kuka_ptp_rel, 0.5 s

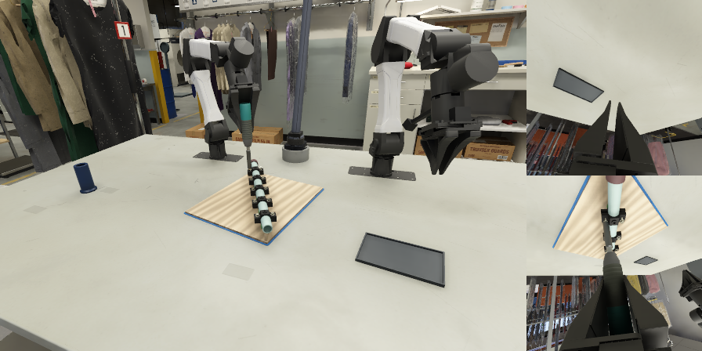R joints 55 -27 123 40 101 11, 248 -78 175, 56 46 -69, -63 77 0, 31. L joints -22 -14 116 53 88 -4, 312 402 128, 40 14 -91, -32 95 0, 12. Camera 971 268 381, -84 -35 -41, -37 93 -4

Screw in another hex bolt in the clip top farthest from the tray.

R: PTP_REL {A1 0.35, A2 -0.48, A3 0.00, A4 0.52, A5 0.07, A6 0.12}
R: GRIP(20.6)
L: GRIP(12.5)
